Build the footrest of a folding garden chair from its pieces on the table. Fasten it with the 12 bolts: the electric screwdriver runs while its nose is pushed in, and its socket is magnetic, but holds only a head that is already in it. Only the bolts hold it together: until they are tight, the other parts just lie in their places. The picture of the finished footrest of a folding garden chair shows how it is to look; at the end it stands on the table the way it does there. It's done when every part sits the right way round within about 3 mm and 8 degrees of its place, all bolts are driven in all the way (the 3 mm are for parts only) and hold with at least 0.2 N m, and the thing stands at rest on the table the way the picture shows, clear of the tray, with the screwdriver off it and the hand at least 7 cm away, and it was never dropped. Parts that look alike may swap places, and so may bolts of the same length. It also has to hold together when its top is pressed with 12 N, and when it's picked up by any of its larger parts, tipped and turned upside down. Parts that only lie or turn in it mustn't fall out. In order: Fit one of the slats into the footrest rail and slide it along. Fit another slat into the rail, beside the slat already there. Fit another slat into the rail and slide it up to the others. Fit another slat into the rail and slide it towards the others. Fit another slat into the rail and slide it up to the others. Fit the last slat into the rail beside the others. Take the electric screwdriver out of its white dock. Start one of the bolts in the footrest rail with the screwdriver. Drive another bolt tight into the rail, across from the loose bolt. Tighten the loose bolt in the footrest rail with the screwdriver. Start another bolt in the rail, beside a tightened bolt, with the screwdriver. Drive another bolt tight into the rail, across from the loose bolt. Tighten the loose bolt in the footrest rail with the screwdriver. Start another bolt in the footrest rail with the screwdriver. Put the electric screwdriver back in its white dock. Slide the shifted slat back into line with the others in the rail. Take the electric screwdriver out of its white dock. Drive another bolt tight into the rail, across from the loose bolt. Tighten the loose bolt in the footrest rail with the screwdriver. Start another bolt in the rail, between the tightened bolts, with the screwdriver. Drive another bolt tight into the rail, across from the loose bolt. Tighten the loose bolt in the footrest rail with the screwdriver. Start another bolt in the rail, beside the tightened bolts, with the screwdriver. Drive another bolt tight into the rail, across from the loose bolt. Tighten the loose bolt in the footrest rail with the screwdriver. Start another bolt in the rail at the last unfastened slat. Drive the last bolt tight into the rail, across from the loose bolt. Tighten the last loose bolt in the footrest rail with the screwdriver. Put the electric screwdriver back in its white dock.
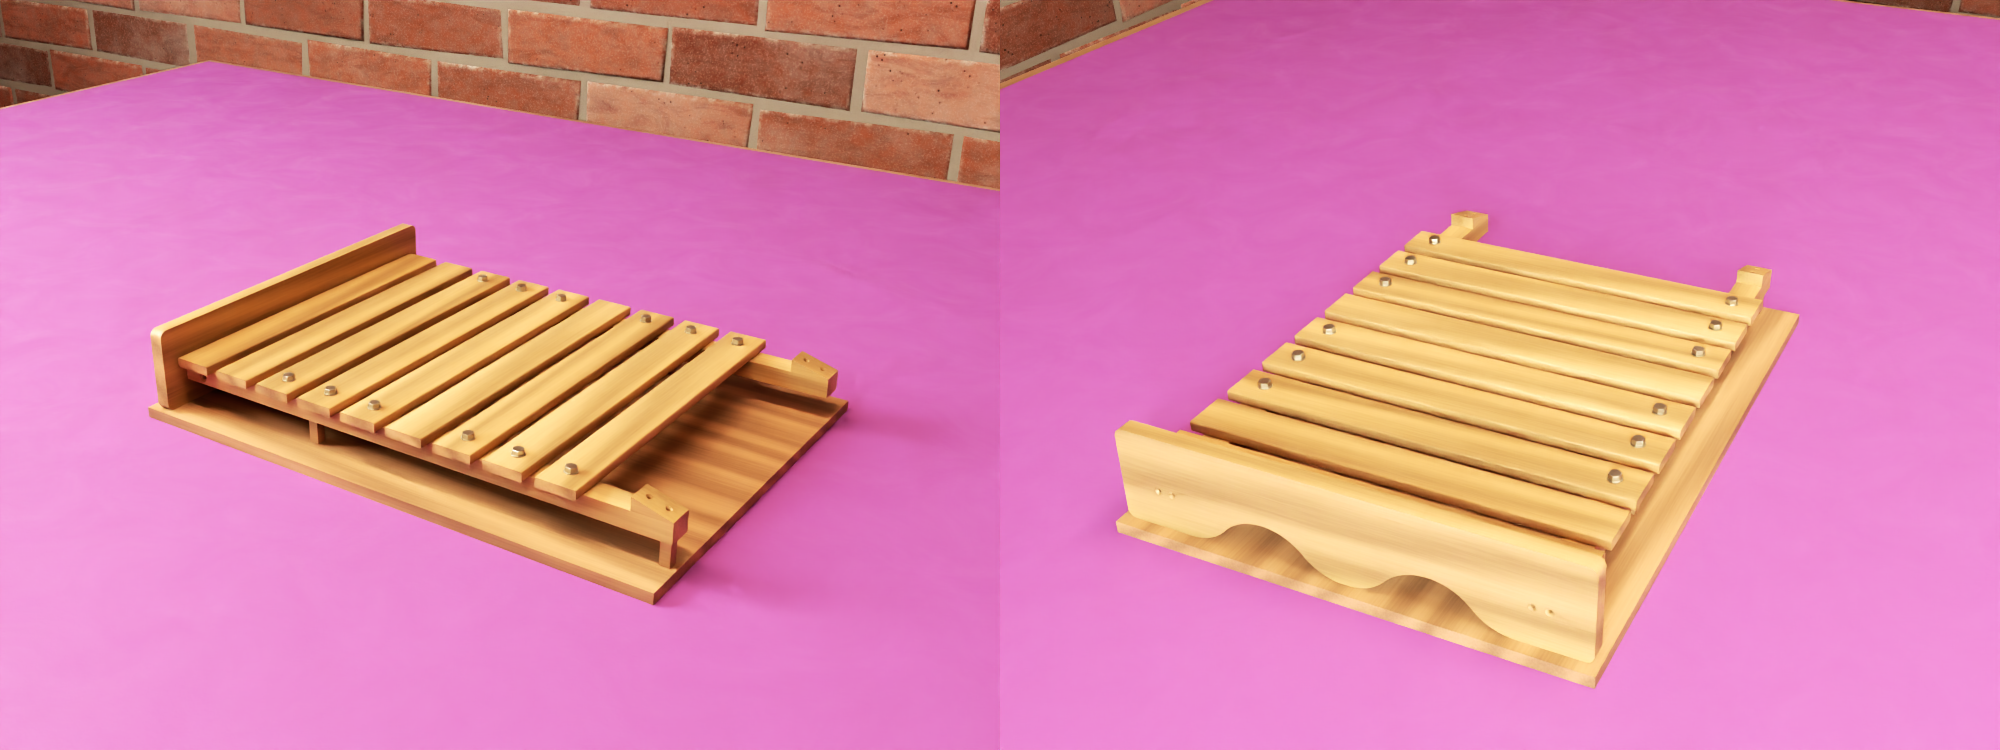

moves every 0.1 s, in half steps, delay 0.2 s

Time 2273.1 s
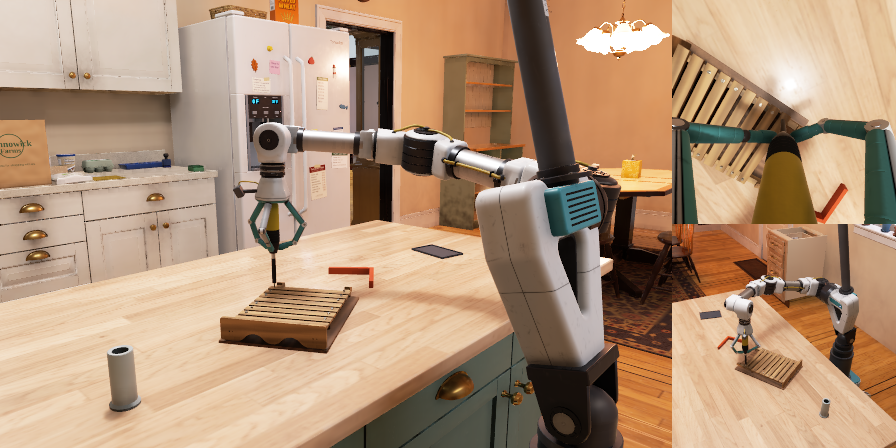C511 R459579558497600499518501598019t500484666i514508666m486508665e550514556

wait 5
R500496497
R502496499
R500496500
hold
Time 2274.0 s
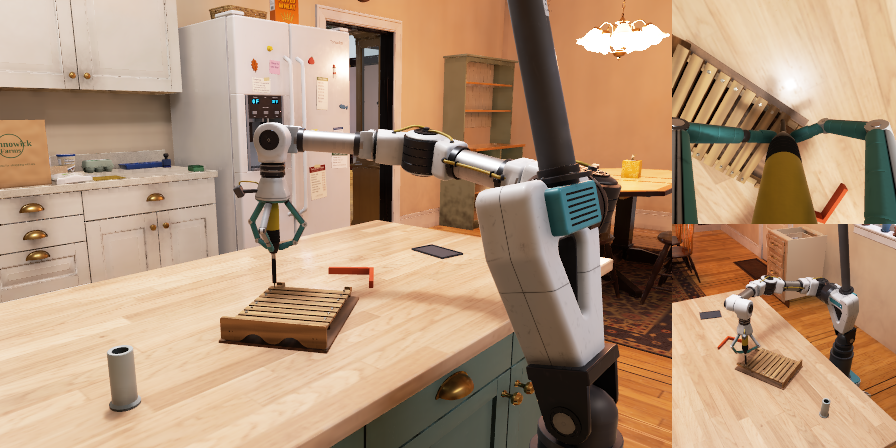C511 R459580559497600499518501598019t500484666i514508666m486508665e550514556

R502492499
R502494499
hold
R500498497
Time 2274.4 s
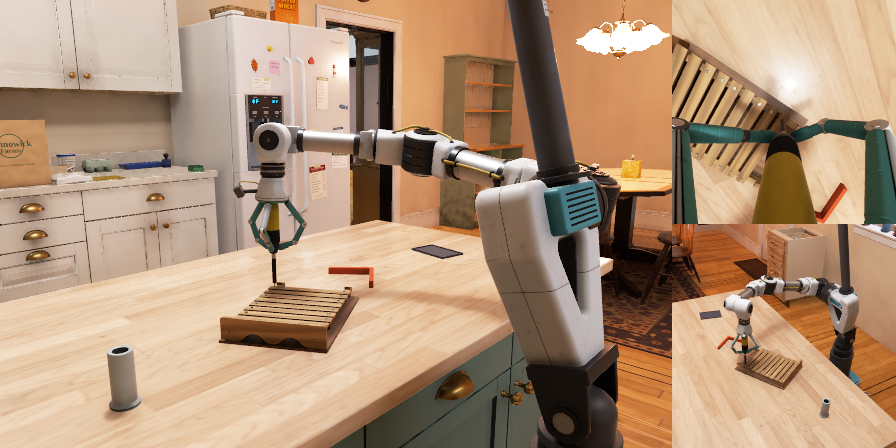C511 R459580559497600499518501598019t500484666i514508666m486508665e550514556

hold
R500498494
R500498494
hold
hold
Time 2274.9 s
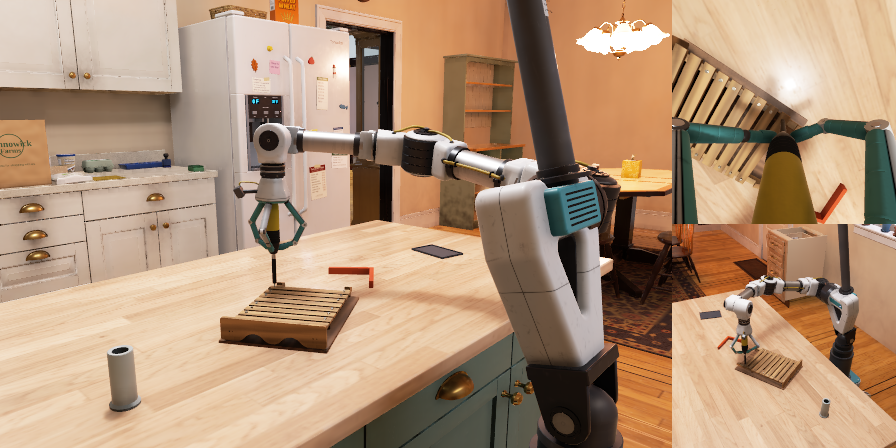C511 R459580559497600499518501598019t500484666i514508666m486508665e550514556

R500496494
hold
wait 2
Re494518500
hold
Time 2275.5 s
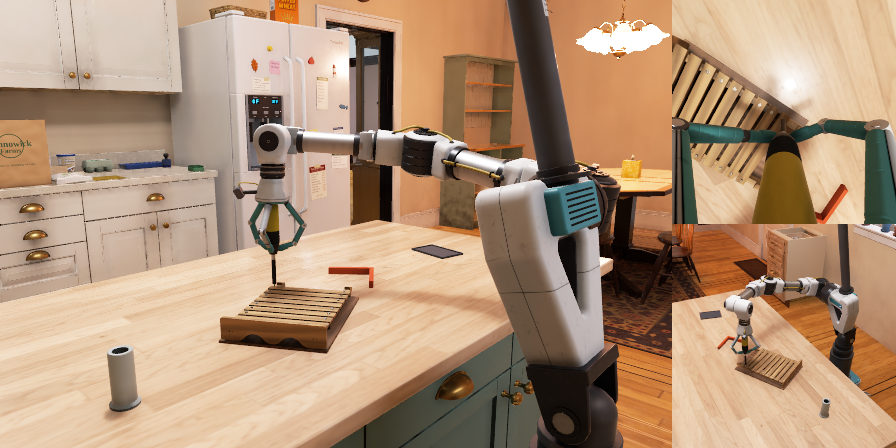C511 R459580559497600499518501598019t500484666i514508666m486508665e550514556

R502498499
hold
hold
R502498496
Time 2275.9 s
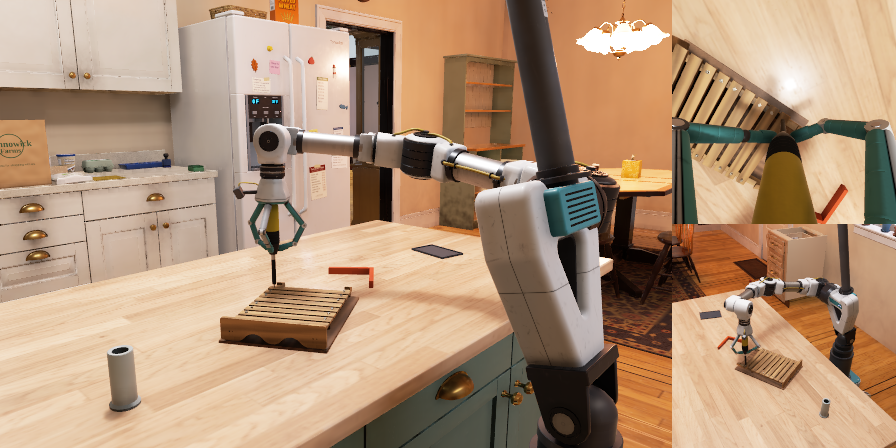C511 R459580559497600499518501598019t500484666i514508666m486508665e550516556

hold
R500500497
hold
R500498497
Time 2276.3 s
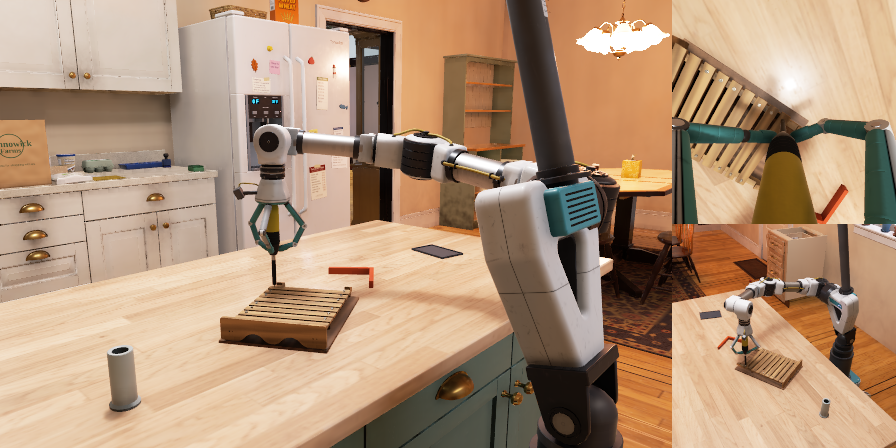C511 R459581559497600499518501598019t500484666i514508666m486508665e550516556

hold
Rm526482478
hold
hold
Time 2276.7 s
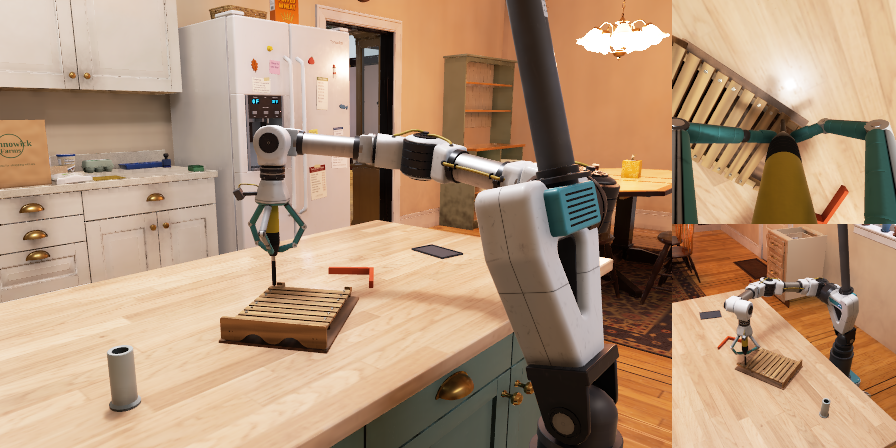C511 R459581559497600499518501598019t500484666i514508666m486508665e550517556

hold
hold
hold
Re496514498
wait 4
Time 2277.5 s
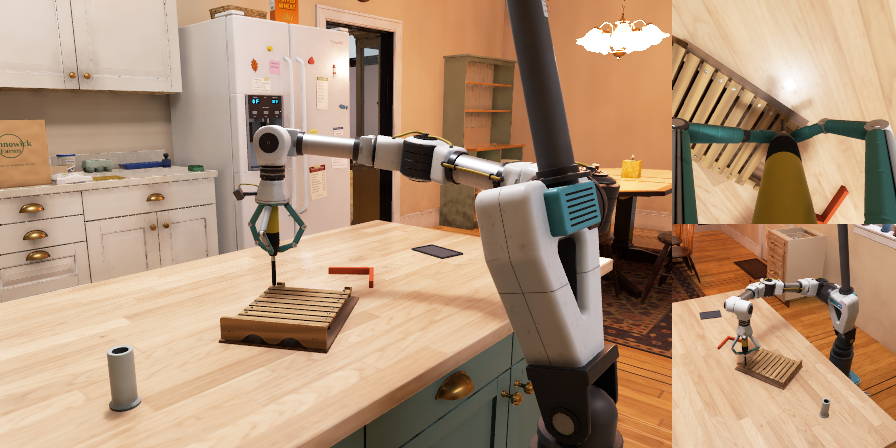C511 R459581559497600499518501598019t500484666i514508666m486508665e550518557

hold
hold
hold
hold
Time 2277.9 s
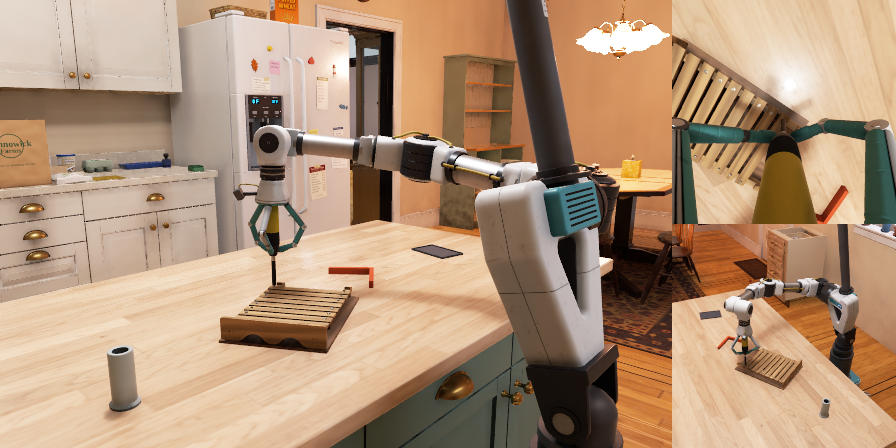C511 R459581559497600499518501598019t500484666i514508666m486508665e550518557

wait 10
R503498497
R502502496
R500506497
R500508497
R500510497
hold
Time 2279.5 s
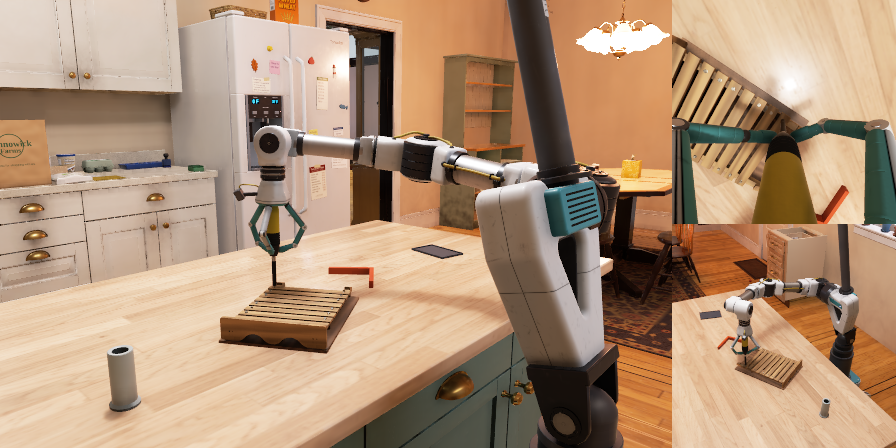C511 R459582559497600499518501598019t500484666i514508666m486508665e550518557

hold
R500504497
hold
hold
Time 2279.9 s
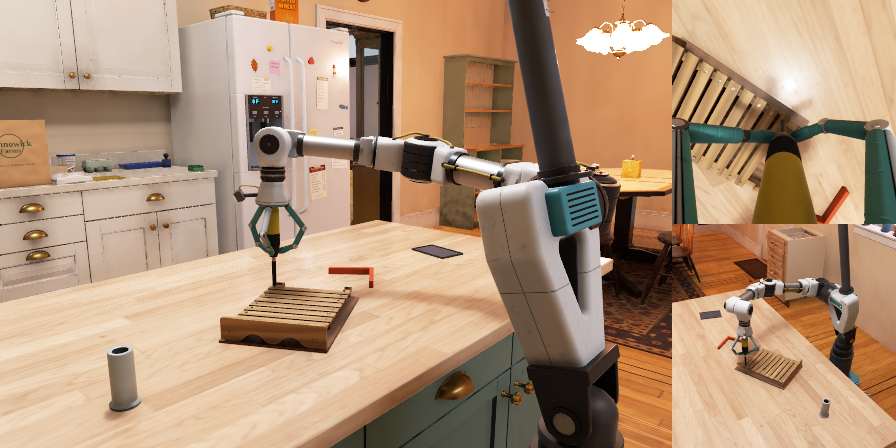C511 R459582559497600499518501598019t500484665i514508666m486508665e550519557

R500506497
hold
hold
R500504497
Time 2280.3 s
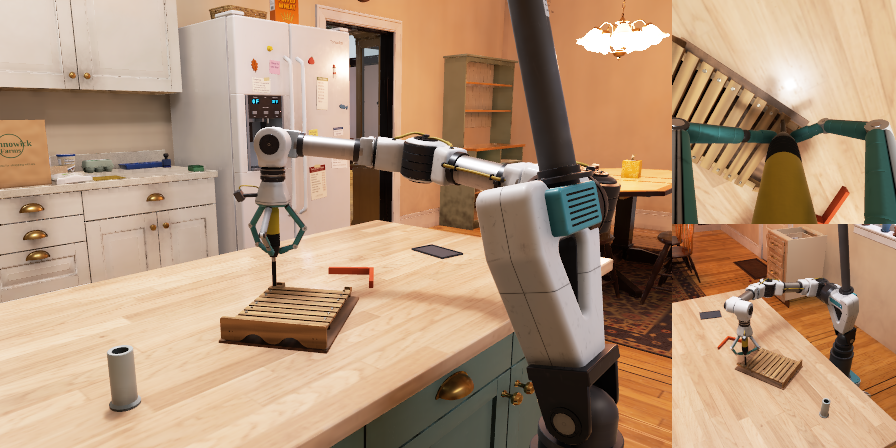C511 R459582559497600499518501598019t500484665i514508666m486508665e550519557

hold
hold
hold
hold
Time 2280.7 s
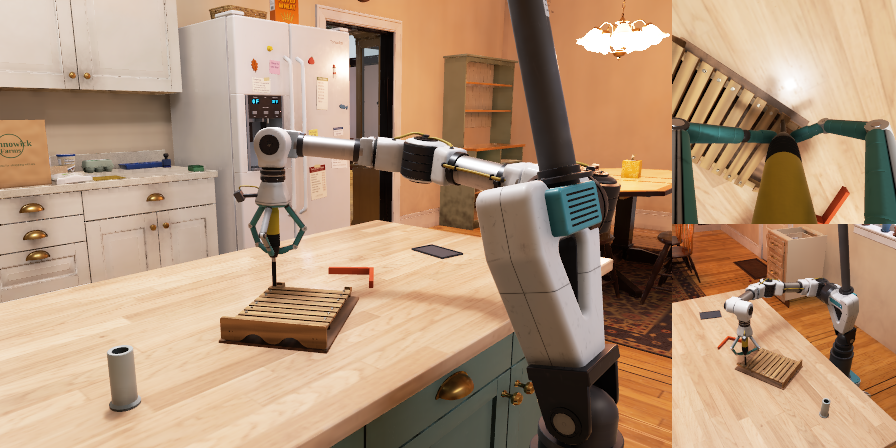C511 R459582559497600499518501598019t500484665i514508666m486508665e550519557

hold
hold
Re496516498
hold
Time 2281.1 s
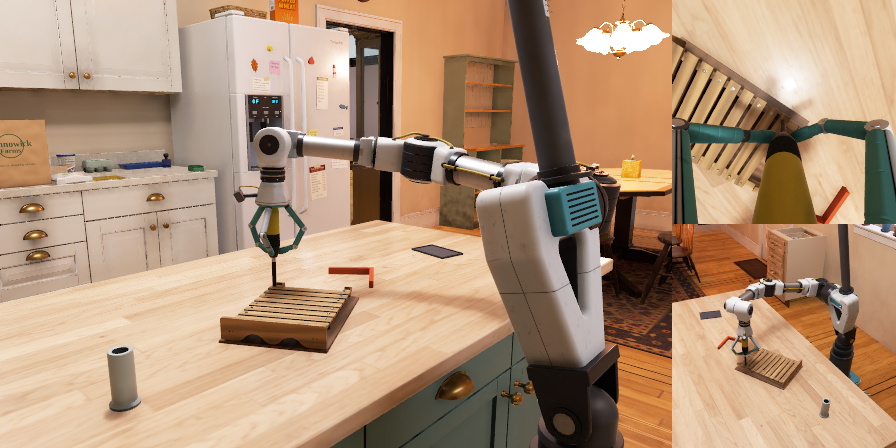C511 R459582559497600499518501598019t500484665i514508666m486508665e550519557

hold
R500506497
hold
R500504497502502499500
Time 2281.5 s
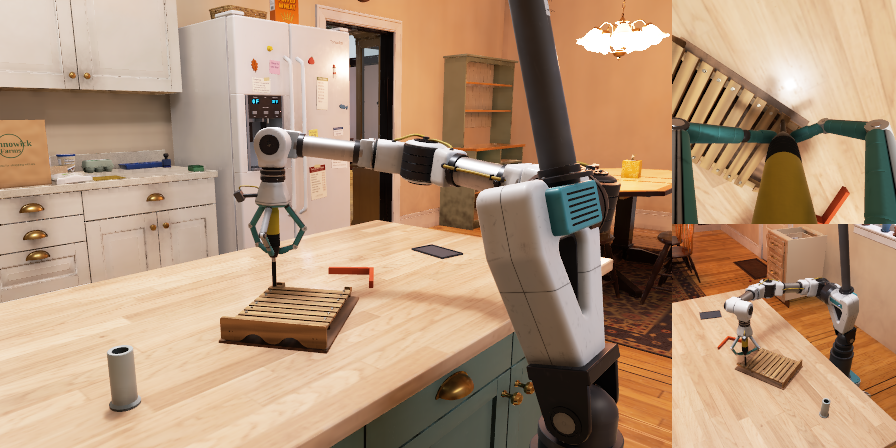C511 R459582559497600499518501598019t500484666i514508666m486508665e550520557

R500504497
hold
R500506497500502500500
hold
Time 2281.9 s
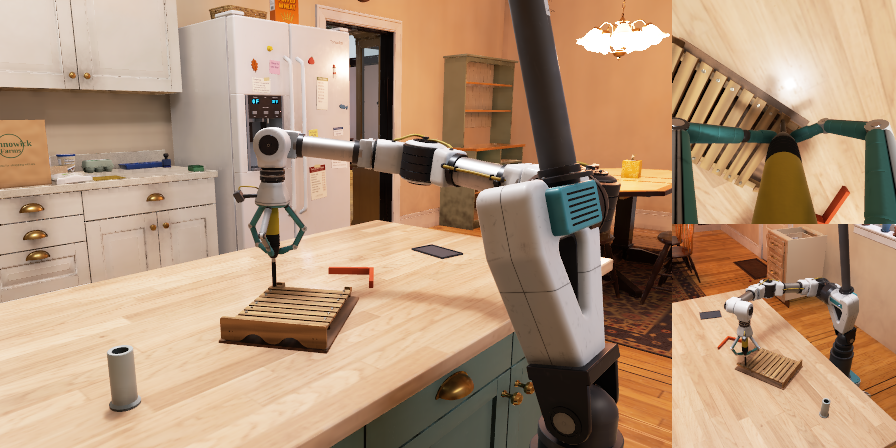C511 R459582559498600500519501598019t500484666i514508666m486508665e550520556

hold
hold
hold
R500504497500502500500i480488485
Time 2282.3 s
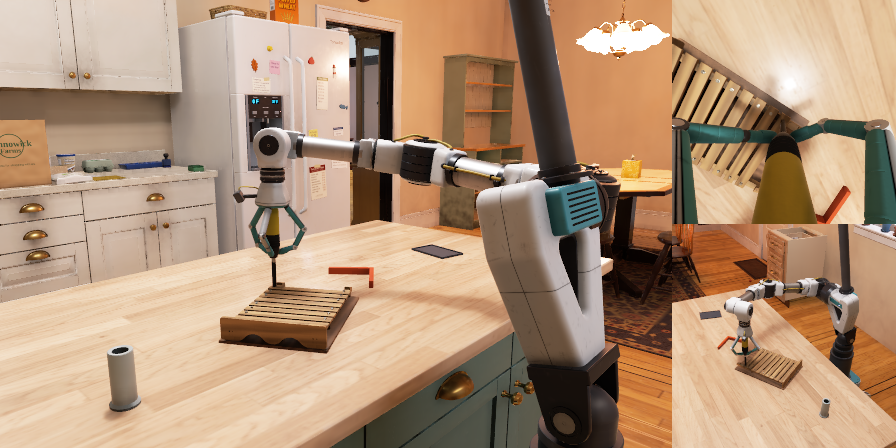C511 R459583559497600500519501598019t500484666i514508666m486508665e550520556

hold
R500506497
hold
R500506497500502500500
